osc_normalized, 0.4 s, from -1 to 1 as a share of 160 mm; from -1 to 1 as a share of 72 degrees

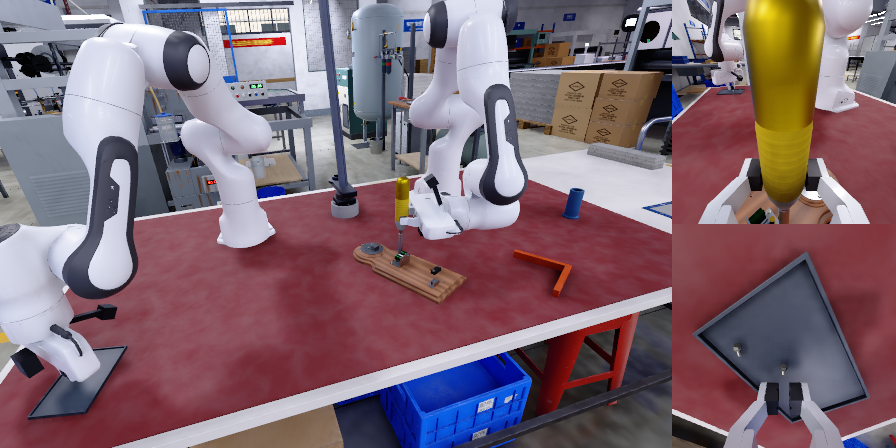R 531 -699 29, 0 0 -100, 69 73 0, 9. L 381 43 142, -26 -97 1, -97 26 0, 33. Camera 1099 -320 519, -87 22 -44, 28 96 -6

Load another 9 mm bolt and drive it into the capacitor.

[0.001, 0.001, -0.055, 0.000, 0.000, 0.000, 0.77, 0.000, 0.000, 0.000, 0.000, 0.000, 0.000, 1.00]
